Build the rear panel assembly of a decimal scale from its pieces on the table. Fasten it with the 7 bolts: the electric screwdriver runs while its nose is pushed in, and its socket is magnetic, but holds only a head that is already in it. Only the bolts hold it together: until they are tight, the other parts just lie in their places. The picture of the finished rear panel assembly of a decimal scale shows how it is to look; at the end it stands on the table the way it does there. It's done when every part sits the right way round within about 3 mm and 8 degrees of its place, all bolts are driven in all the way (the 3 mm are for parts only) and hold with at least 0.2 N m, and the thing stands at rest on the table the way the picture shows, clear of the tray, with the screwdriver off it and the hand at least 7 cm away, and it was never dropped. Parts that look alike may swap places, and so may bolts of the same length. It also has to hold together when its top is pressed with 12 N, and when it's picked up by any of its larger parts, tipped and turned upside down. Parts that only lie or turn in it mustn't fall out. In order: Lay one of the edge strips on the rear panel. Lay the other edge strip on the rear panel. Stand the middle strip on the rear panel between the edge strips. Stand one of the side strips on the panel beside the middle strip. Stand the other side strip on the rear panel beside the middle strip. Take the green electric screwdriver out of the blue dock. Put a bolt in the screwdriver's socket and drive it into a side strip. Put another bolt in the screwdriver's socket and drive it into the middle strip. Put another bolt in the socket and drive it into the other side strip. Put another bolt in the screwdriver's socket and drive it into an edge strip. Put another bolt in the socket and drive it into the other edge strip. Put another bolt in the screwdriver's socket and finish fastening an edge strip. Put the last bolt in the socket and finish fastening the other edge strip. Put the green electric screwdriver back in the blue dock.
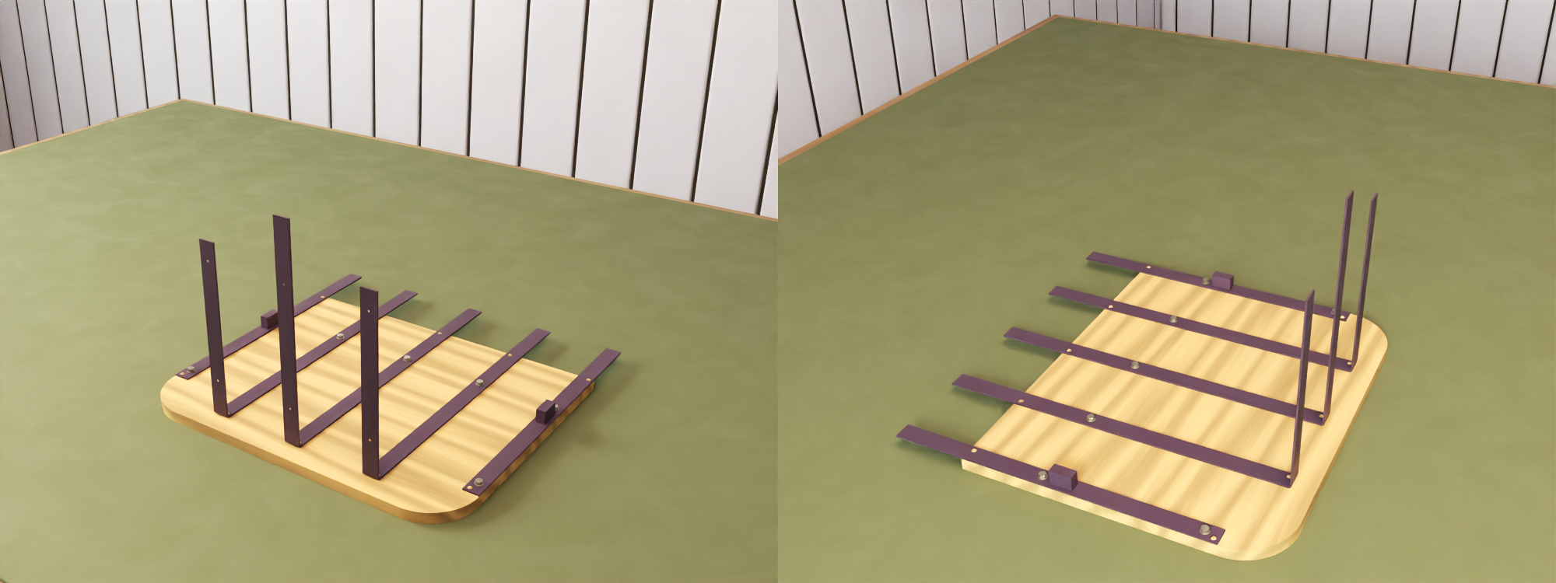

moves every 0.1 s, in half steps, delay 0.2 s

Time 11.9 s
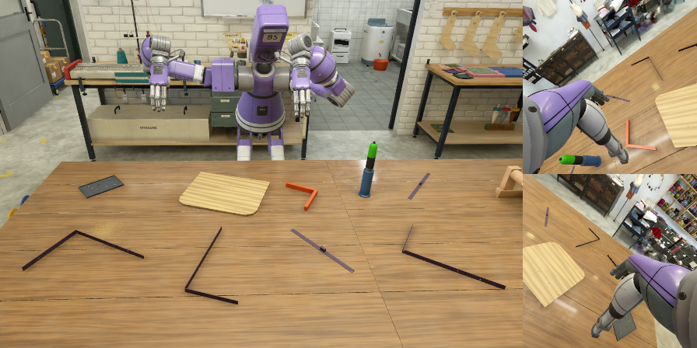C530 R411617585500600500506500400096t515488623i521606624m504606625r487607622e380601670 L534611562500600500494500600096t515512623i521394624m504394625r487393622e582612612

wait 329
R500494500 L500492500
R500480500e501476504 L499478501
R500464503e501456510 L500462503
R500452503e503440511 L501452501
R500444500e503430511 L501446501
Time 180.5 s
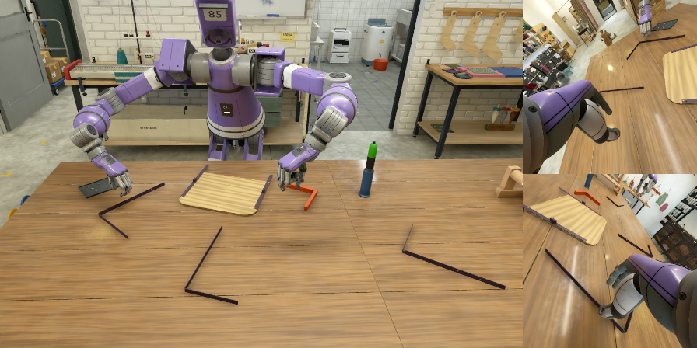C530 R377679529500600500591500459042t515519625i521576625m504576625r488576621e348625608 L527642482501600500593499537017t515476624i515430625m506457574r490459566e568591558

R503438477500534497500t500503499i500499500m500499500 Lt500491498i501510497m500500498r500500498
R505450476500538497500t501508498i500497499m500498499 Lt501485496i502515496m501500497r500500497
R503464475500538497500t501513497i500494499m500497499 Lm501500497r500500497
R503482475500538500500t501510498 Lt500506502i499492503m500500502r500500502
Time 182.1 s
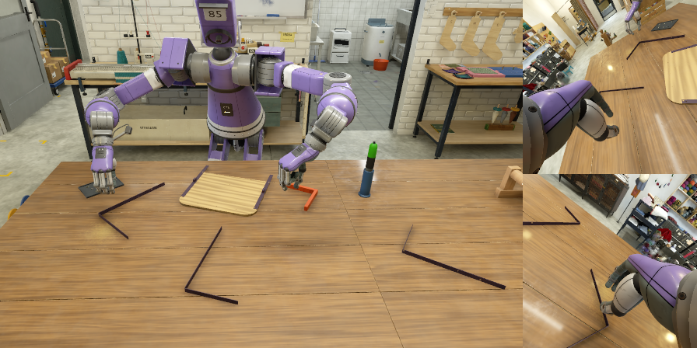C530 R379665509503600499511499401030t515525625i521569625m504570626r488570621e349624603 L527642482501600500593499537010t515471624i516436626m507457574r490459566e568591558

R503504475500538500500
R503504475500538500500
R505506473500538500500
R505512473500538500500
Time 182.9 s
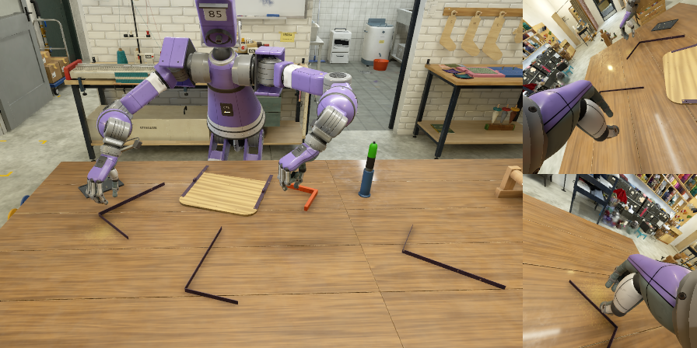C530 R381668497504600498455500411030t515525625i521569625m504570626r488570621e361632589 L527642482501600500593499537010t515471624i516436626m507457574r490459566e568591558

R502528487500518500500
R500516494500510500500
hold
hold
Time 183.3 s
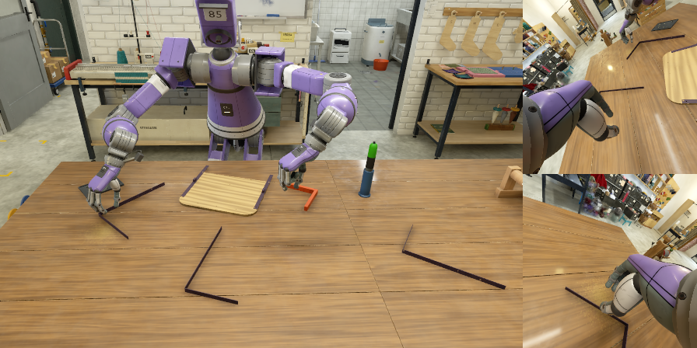C530 R382675493504600497437500422030t515525625i521569625m504570626r488570621e367635585 L527642482501600500593499537010t515471624i516436626m507457574r490459566e568591558

hold
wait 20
R500502500
R501516499
R501532499
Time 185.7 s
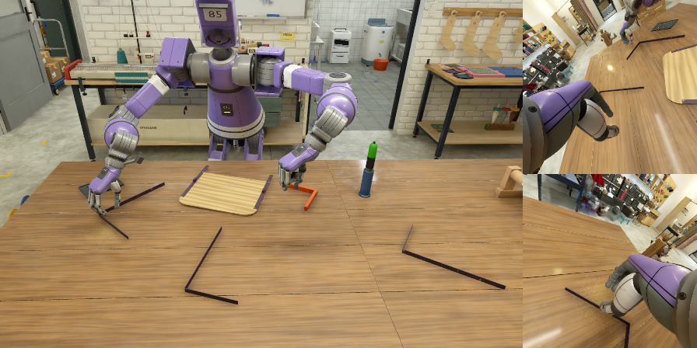C530 R382675493504600496436500423030t515525625i521569625m504570626r488570621e367636585 L527642482501600500593499537010t515471624i516436626m507457574r490459566e568591558

R501546499
R503554497
R504550499
R503540500
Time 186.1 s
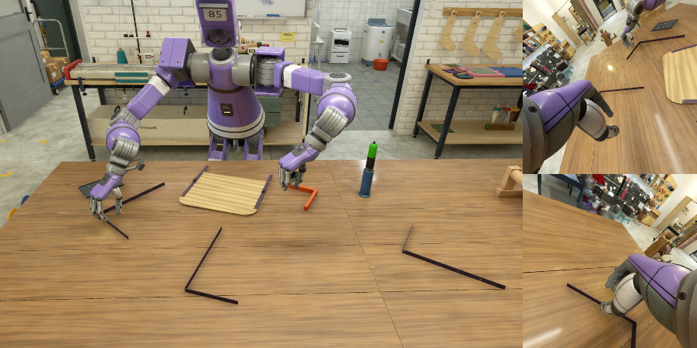C530 R382683493504600497436500423030t515525625i521569625m504570626r488570621e369638585 L527642482501600500593499537010t515471624i516436626m507457574r490459566e568591558

R501532499
R501528499
R500516500
hold
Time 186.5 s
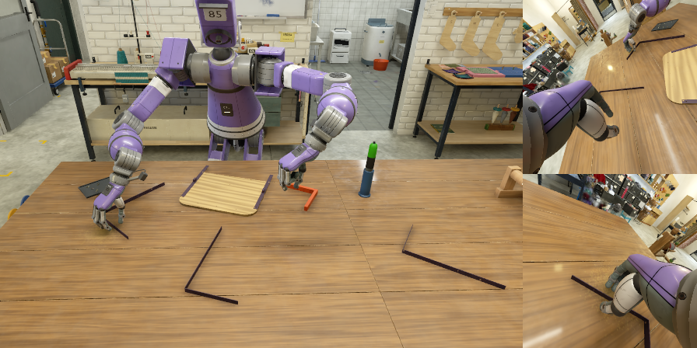C530 R383691493504600497436500423030t515525625i521569625m504570626r488570621e371641586 L527642482501600500593499537010t515471624i516436626m507457574r490459566e568591558

hold
Rt500503500i500498500m500497500r500499500
Rt500506500i500495500m500495500r500496500
Rm500494500
Rt500505500i500495500m500494500r499496500
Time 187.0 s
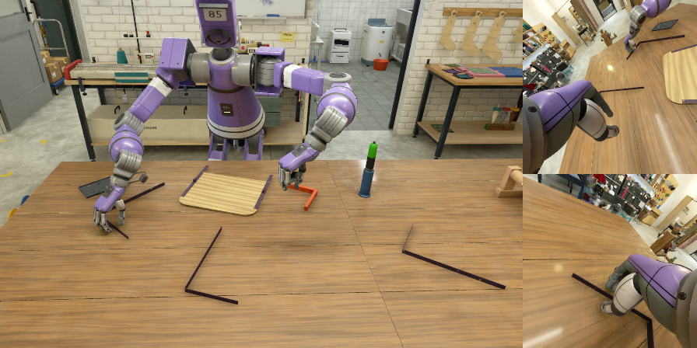C530 R383693493504600496436500423027t515526625i521568625m504568626r488570621e372642586 L527642482501600500593499537010t515471624i516436626m507457574r490459566e568591558

Rt500505500i500495500m500494500r499496500
Rt500505500i500495500m500494500r500496500
Rt500505500i500495500m500494500r500496500
Rt500505500i500495500m500494500r500496500
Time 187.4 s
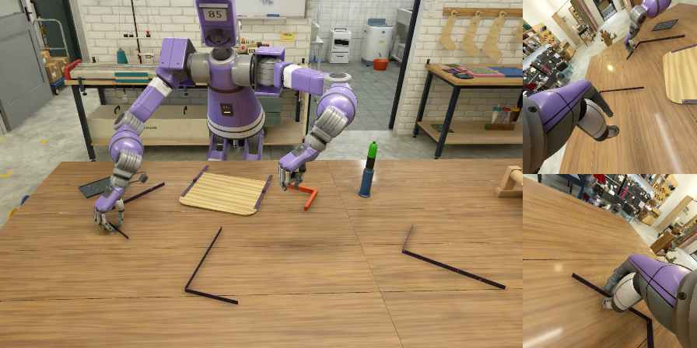C530 R383693493504600496436500423013t515533625i521561625m504560626r487564621e372642586 L527642482501600500593499537010t515471624i516436626m507457574r490459566e568591558

Rt500505500i500495500m500494500r500496500
Rt500505500i500494500m500495500r500496500
Rt500505500i500494500m500500499r500496500
Rt500504498i500498499m500498498r500491500
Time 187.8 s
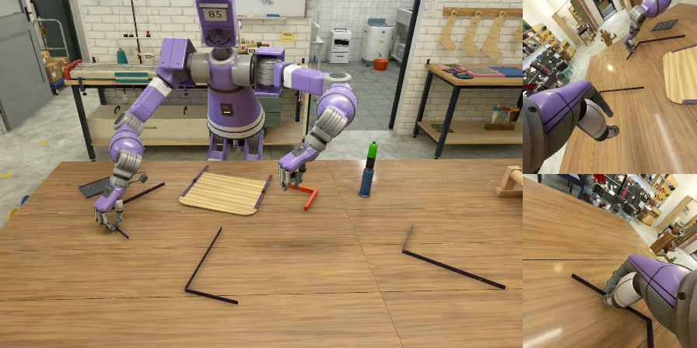C530 R383693493504600496436500423001t515539625i521555626m504554626r487559621e372642586 L527642482501600500593499537010t515471624i516436626m507457574r490459566e568591558

Rt501508496i499497497m500496497r500491500
Rt501511495i499495496m500495498
Rr501498499
Rt502513496i500496498r501497499
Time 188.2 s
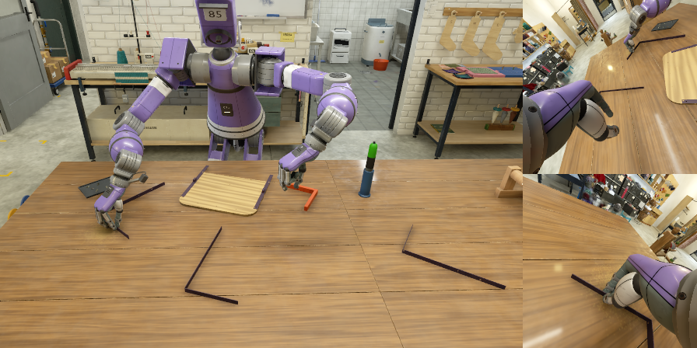C530 R383693493504600496436500423000t515540624i521552626m504552625r487552622e372642586 L527642482501600500593499537010t515471624i516436626m507457574r490459566e568591558

hold
Rm500496499
Rt501512496r501496498
hold
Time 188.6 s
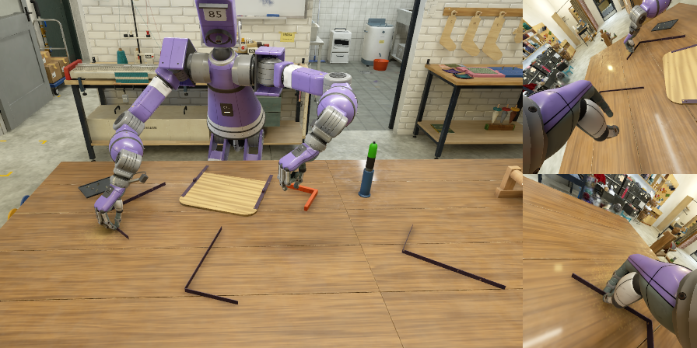C530 R383693493504600497437500423000t515541624i521553625m504552625r487552623e372642586 L527642482501600500593499537010t515471624i516436626m507457574r490459566e568591558

hold
hold
R506500500500496500500
R513500502500488500500
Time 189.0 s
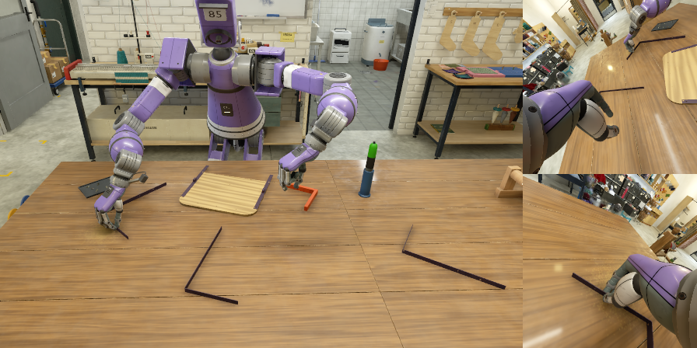C530 R383693493504600497437500423000t515540624i521553625m504552626r488551622e372642586 L527642482501600500593499537010t515471624i516436626m507457574r490459566e568591558

R521500502500480500500e490494504
R530500505500472500500
R534498506500470500500r500498499
R531500509499470499500
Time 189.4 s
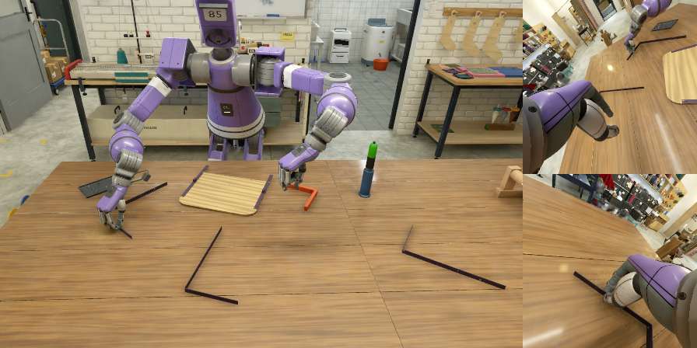C530 R386693493504600497446500416000t515541624i521553625m504552626r488550622e371641586 L527642482501600500593499537010t515471624i516436626m507457574r490459566e568591558

R521492507496474490500i500494498
R510480507493482479500m500497499
R497470508489490472500t500511496
R490466507486496466500
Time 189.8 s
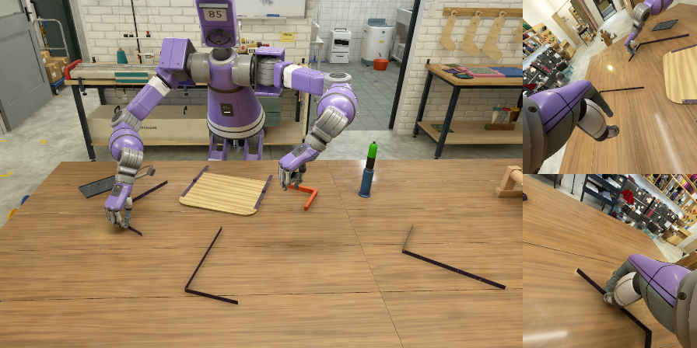C530 R392691495509600496463500407000t516541624i521554625m504551626r488549621e368641589 L527642482501600500593500537010t515471624i516436626m507457574r490459566e568591558

R484468507486498463500
R480470505488500464500
R479472507488500464500
R477472508488500462500t499511496
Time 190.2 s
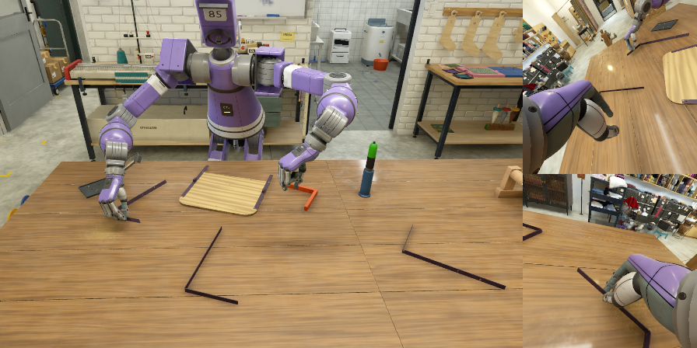C530 R390684496533594488466499406000t516541624i522554625m504551626r488549621e361639597 L527642482500600500593500537010t515471624i516436626m507457574r490459566e568591558

R476476509488500464500
R473476509488500464500
R472478511488500464500m501497498
R469480511486500463500
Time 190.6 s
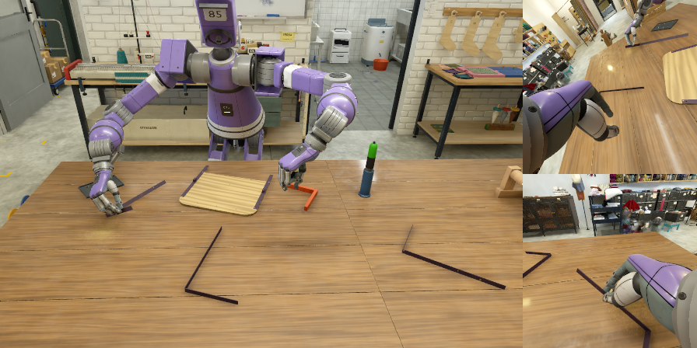C530 R386678497556580480466499406000t516541624i522554625m504551626r488549621e356636604 L527642482501600500593500537010t515471624i516436626m507457574r490459566e568591558

R470484509486500463500
R469486511486500463500
R467488512488500464500
R467490512488500464500
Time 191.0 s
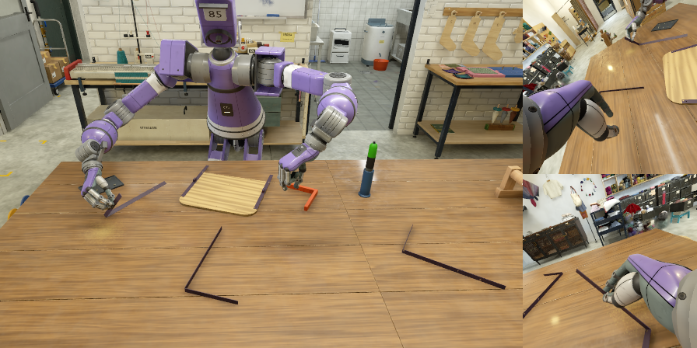C530 R380673499575560472466499406000t516541624i522554625m504552626r488549621e355637609 L527642482501600500593500537010t515471624i516436626m507457574r490459566e568591558

R469492514488500464500
R469494514488500464500i499494498
R467494512486498463500
R466490511486498463500m500497499r500498499
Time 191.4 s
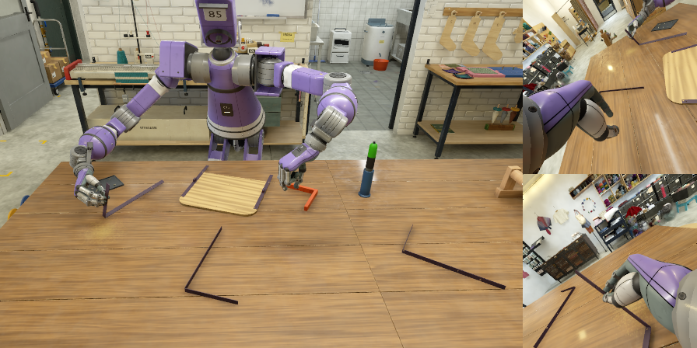C530 R374670502587536468465499406000t515541624i522553625m504552626r488550621e360644611 L527642482501600500593500537010t515471624i516436626m507457574r490459566e568591558

R466478511488500464500
R469468511489500466500i499496499r501497499
R482446504492498472500
R503424494495496480500e487490504
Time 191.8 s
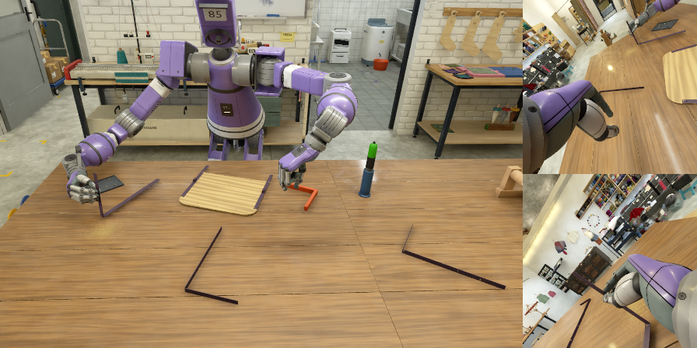C530 R367665504594508466466499406000t515540624i521553625m504552626r487551621e365647606 L527642482501600500593499537010t515471624i516436626m507457574r490459566e568591558

R537428481496494490500i500496498r501496498
R570450469499494496500
R590476460501494499500
R595490458
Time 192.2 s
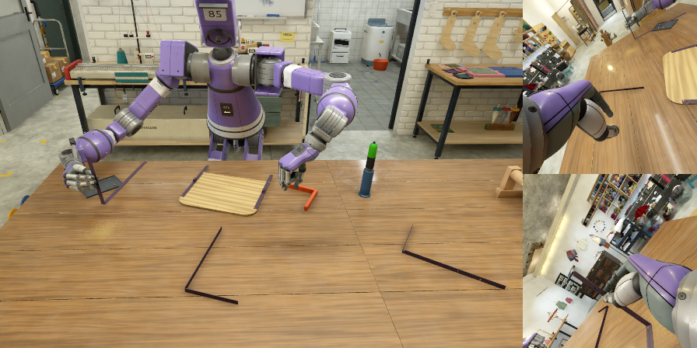C530 R370651502595495469469499405000t515541624i521553625m504552626r488550622e364646606 L527642482501600500593499537010t515471624i516436626m507457574r490459566e568591558

R598498458500496500500e526514478
R595498461500496500500
R597500459500496500500
R597502456
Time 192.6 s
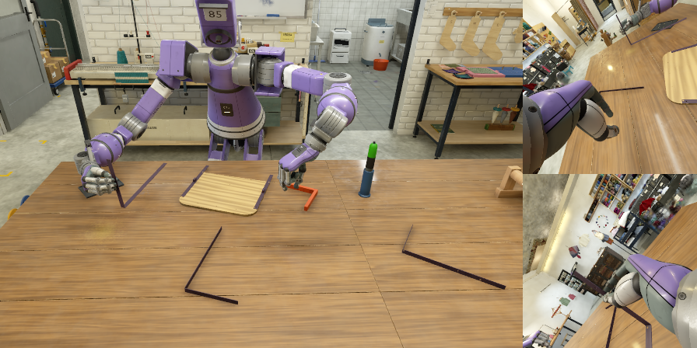C530 R391649493596495472472500404000t515541624i521553625m504552626r488550621e369649602 L527642482501600500593499537010t515471624i516436626m507457574r490459566e568591558

R600500456500498500500
R598498458
R593498461500498500500
R580498465501498501500e532496464
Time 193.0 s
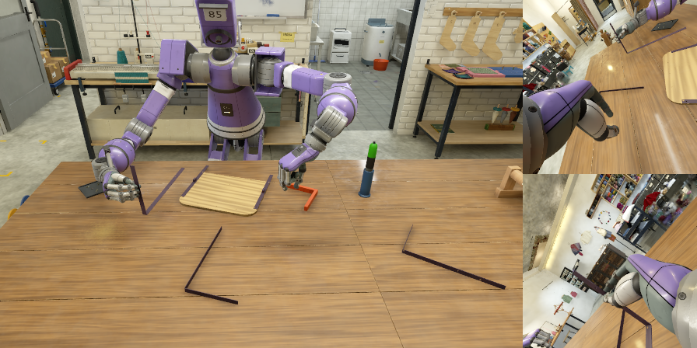C530 R412649484597495474474499403000t515541624i521553625m504552626r488550621e377652595 L527642482501600500593499537010t515471624i516436626m507457574r490459566e568591558

R564500471
R543500481
R524500488
Rt500511496
